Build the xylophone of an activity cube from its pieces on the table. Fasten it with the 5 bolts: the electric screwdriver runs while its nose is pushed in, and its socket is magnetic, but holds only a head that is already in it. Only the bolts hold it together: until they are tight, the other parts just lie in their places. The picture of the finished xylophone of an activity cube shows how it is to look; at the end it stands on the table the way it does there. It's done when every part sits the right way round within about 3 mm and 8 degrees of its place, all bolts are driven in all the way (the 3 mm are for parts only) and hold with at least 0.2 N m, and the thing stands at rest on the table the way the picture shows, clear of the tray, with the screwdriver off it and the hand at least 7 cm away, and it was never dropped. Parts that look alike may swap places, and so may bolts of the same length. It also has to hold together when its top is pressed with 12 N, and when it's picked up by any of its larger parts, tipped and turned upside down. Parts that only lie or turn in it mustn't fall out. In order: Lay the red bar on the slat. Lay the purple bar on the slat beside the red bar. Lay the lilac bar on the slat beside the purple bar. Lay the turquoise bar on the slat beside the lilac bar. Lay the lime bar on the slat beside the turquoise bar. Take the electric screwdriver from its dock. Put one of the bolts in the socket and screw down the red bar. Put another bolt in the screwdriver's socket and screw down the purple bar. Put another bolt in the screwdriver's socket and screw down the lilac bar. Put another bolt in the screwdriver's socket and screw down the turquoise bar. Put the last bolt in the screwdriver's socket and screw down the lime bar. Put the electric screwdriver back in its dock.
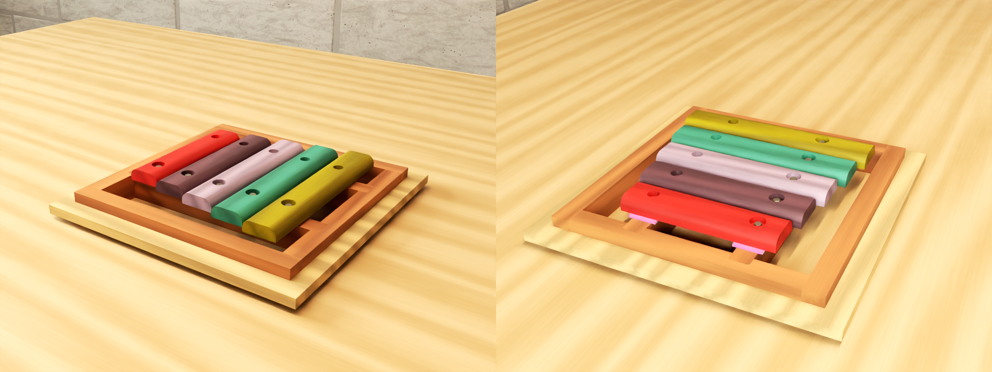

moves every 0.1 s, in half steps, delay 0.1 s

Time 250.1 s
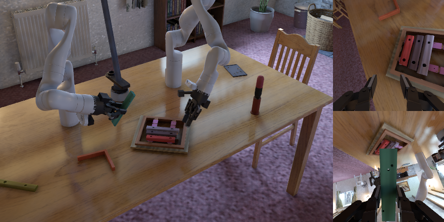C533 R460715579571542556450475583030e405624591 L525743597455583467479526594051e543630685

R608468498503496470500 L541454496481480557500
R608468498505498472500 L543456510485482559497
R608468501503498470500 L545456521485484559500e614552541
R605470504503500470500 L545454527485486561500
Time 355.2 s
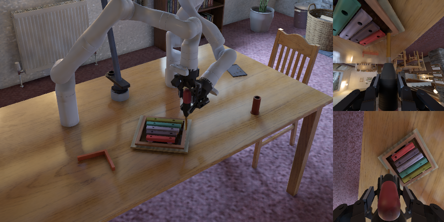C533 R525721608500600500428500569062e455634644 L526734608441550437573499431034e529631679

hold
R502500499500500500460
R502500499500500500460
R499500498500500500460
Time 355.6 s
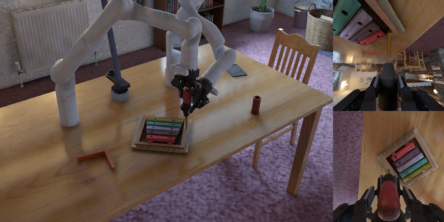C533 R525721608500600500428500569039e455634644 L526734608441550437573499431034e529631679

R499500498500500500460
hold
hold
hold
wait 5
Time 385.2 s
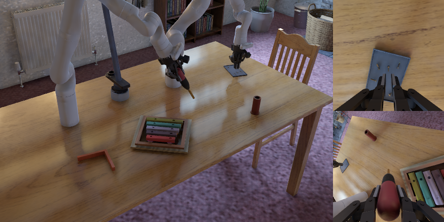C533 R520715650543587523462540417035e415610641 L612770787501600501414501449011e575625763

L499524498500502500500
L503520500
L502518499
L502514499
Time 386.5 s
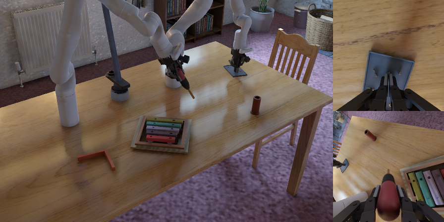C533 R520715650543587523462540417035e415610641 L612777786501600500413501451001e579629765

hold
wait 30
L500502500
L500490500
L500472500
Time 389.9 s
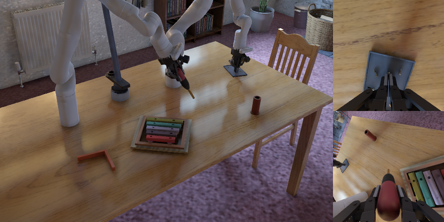C533 R520715650543587523462540417035e415610641 L612777786501600500413501451001e579629765

L499444493498504501500
L491428481497510505500
L477428456494520511500
L463440431490530516500e463472464
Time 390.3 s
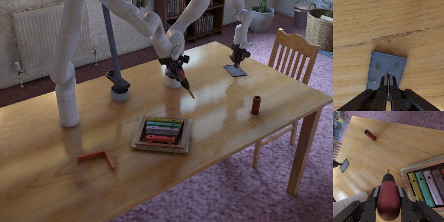C533 R520715650543587523462540417035e415610641 L611764783499600499411499455001e570621761

L458456409489536518500
L455472401486538518500
R500498500502500499500 L451488396485538519500
L448496399483536517500
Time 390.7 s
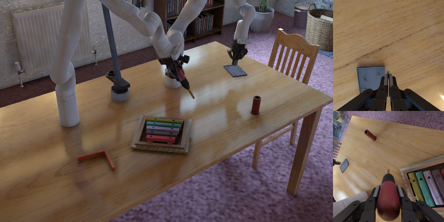C533 R520715650543588523462540417035e415610641 L603756767488599493404487477001e565618755

L450500400482536516500
L451502402479536516500
L454502399478536514500
L457504402477534513500
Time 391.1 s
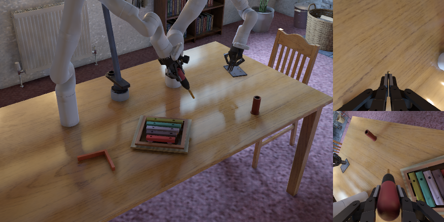C533 R520715650543587523462541417035e415610641 L593756746474595486403475506001e566618752

L455504404477532513500
L454506405475532514500
L452502403474532512500
L454502402472532511500
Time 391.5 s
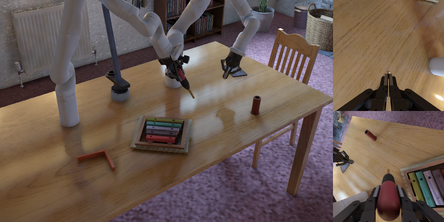C533 R520715650543587523462541417035e415610641 L583757725461589478411470534001e571621750

L455500401471530509500
L457500402471530509500
L457500402470530508500
L454500402468528509500e541534480
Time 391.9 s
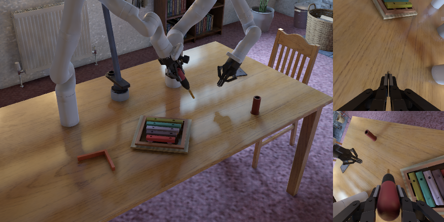C533 R520715650543587523462541417035e415610641 L573757702447580471427474563001e581628747

L452498403467526508500
L449498403467526508500
L446498406466524506500
L440500411467522505500
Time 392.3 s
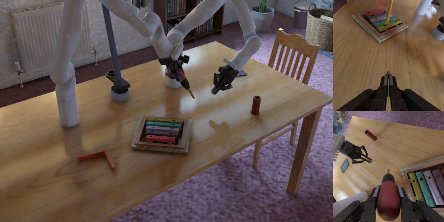C533 R520715650543587523462541417035e415610641 L562756681437569466443488581001e590636742

L440502425473516503500
L439504439481510503500
L449506460490504501500
L458506476
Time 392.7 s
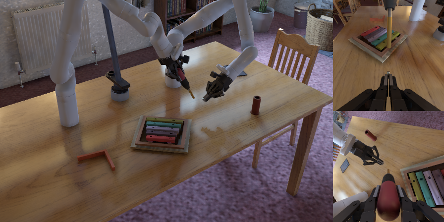C533 R520715650543587523462541417035e415610641 L550757666431561462452501588001e595643737

L472504487
L482502492
hold
L497500500
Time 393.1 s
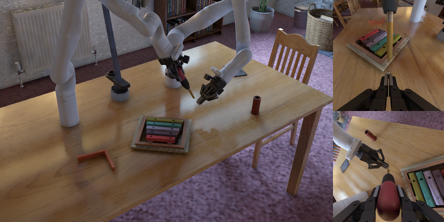C533 R520715650543587523462541417035e415610641 L544758663431561461452502588001e595643736

hold
hold
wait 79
R503504500
R507510502
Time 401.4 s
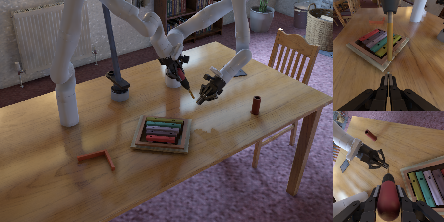C533 R520715650543587523462541417035e415610641 L544758663431561462452501588001e595643736

R510516502
R511512504
R508510503
R505506503
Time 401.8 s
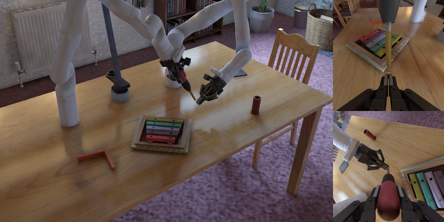C533 R522718650543587523462541417035e417611640 L544758663431561462452501588001e595643736

R504506502 L500498500
R504506502
R504504502
hold
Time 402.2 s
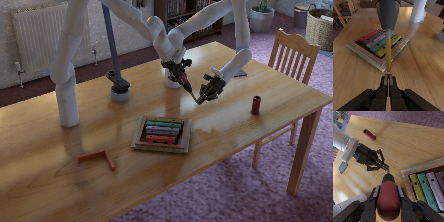C533 R523720650543587523462541417035e419611640 L544757663431561462452501588001e594643736

R501498502
R501500502
R501502502504510502500
R500500500510522505500
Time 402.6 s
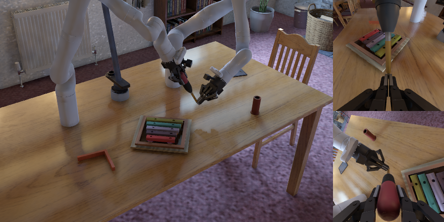C533 R524721651543587523461541418035e420612640 L544757663431562461452502588001e594643736

R500498500515530508500
R500498497516532510500 L500500500
R500498497515532508500
R497498500515534508500
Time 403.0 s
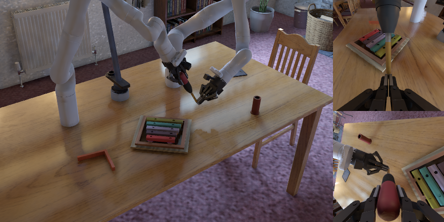C533 R524721651542587524442546433035e420612642 L544757663431561462452502588001e595643736

R499498498515534508500
R499498498515532508500
R499498498515532508500
R500498500515532508500
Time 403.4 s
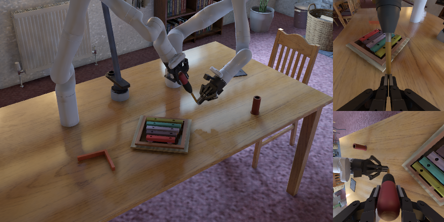C533 R523721651543587524427549452035e420612643 L544757663431561461452501588001e595643736

R502498499515532511500e506502516
R502498499515532511500
R499498498515532508500
R499498498515532508500
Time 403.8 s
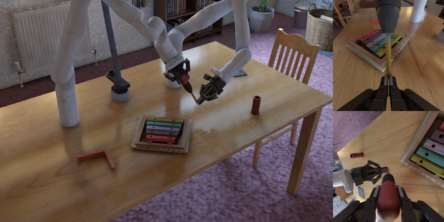C533 R523721651542587524414547480035e421612646 L544757663431561462452501588001e595643736

R499498498515532508500
R500498500514532509500
R499498498515532508500
R499498498515532511500
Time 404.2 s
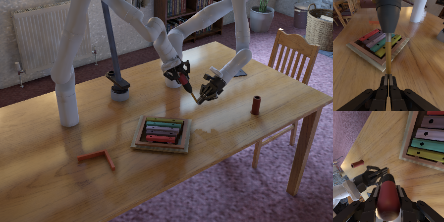C533 R523721651543587524410543503035e421612647 L544757663431561462452501588001e595643736

R500500500508520506500
R501500502498502501500
R500502500496494498500
hold
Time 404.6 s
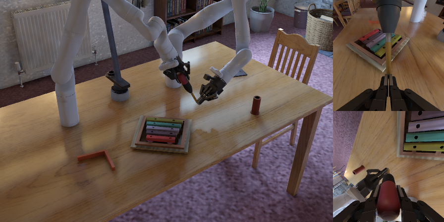C533 R523721651543587524410539517035e421612648 L544758663431562461452502588001e595643736

R500500500
hold
hold
hold
